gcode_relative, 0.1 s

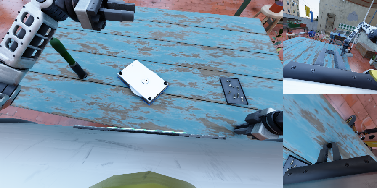R 186 -393 779, 0 0 -100, -76 64 0, 15. L 421 58 1070, 0 -100 -6, -100 0 -2, 27. Base. Head 4 64. Camera 102 4 1226, 44 3 -90, 7 -100 0

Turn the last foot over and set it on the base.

T1 G91 G1 X0.0 Y0.0 Z0.0 A0.0 B0.0 C0.0 S0.3
T2 G91 G1 X-0.1 Y-3.8 Z0.0 A-0.3 B0.0 C0.4 S26.9
